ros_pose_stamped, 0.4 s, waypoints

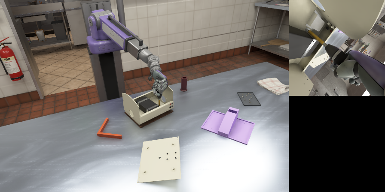R 758 110 171, 63 -75 -18, 70 66 -27, 0, tips 36 66 101, 19 32 76, 6 29 74, -8 26 68, -21 28 64. Base. Camera 1575 -211 711, -80 26 -53, 34 94 -6
pose: {position: {x: 0.7577, y: 0.1096, z: 0.1712}, orientation: {x: 0.224, y: 0.735, z: -0.349, w: 0.536}}
gripper: {position: 0.0000}
thumb: {thumb_x: 0.0362, thumb_y: 0.0656, thumb_z: 0.1014}
index: {index_x: 0.0191, index_y: 0.0320, index_z: 0.0760}
middle: {middle_x: 0.0056, middle_y: 0.0289, middle_z: 0.0739}
ring: {ring_x: -0.0081, ring_y: 0.0261, ring_z: 0.0684}
little: {little_x: -0.0207, little_y: 0.0281, little_z: 0.0643}
base: {forward: 0.0000, left: 0.0000, turn_left: 0.000}

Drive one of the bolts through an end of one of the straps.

pose: {position: {x: 0.7557, y: 0.1083, z: 0.1702}, orientation: {x: 0.225, y: 0.737, z: -0.348, w: 0.535}}
thumb: {thumb_x: 0.0335, thumb_y: 0.0725, thumb_z: 0.0973}
index: {index_x: 0.0199, index_y: 0.0310, index_z: 0.0520}
middle: {middle_x: 0.0057, middle_y: 0.0289, middle_z: 0.0721}
ring: {ring_x: -0.0081, ring_y: 0.0280, ring_z: 0.0564}
little: {little_x: -0.0167, little_y: 0.0297, little_z: 0.0593}
base: {forward: 0.0000, left: -0.0002, turn_left: 0.000}
